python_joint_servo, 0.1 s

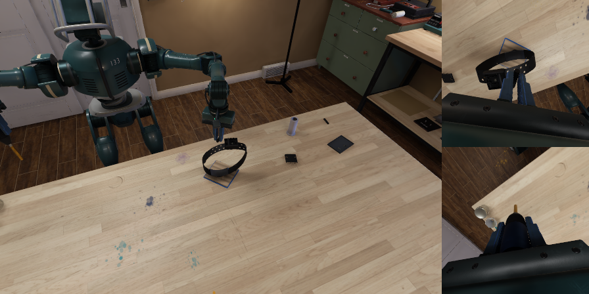R joints 134 61 -103 98 -66 112 -121, 398 -333 1135, 0 -1 -100, 34 94 -1, 38. L joints 100 47 -86 66 -88 100 -19, 563 358 1008, 3 -2 -100, -62 -78 -1, 10. Torso joints 337. Base. Camera 1222 104 1691, -64 26 -72, 37 93 0
right.servo_j([2.331, 1.069, -1.800, 1.710, -1.144, 1.956, -2.113])
right.gripper.move(0.038)
left.servo_j([1.737, 0.818, -1.505, 1.155, -1.538, 1.749, -0.327])
left.gripper.move(0.010)
torso.move(0.337)
base.move(0.000, 0.000, 0.000)

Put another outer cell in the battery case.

right.servo_j([2.332, 1.068, -1.799, 1.709, -1.143, 1.958, -2.113])
right.gripper.move(0.028)
left.servo_j([1.740, 0.841, -1.506, 1.026, -1.542, 1.774, -0.239])
left.gripper.move(0.009)
